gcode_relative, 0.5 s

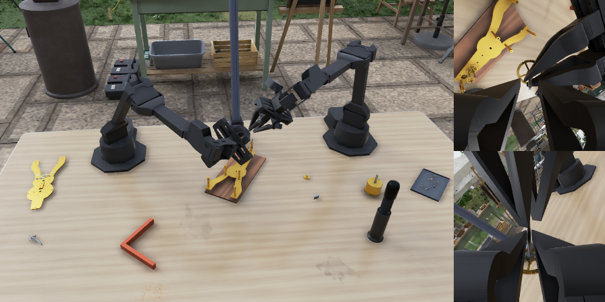R 287 -8 228, -78 56 -28, 59 53 -61, 5. L 288 15 248, -21 -64 -74, 30 -76 58, 19. Camera 1282 -183 918, -79 9 -60, 11 99 0

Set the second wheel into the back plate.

T1 G91 G1 X0.0 Y0.0 Z0.0 A0.0 B0.0 C0.0 S0.0
T2 G91 G1 X-1.4 Y-5.0 Z-5.0
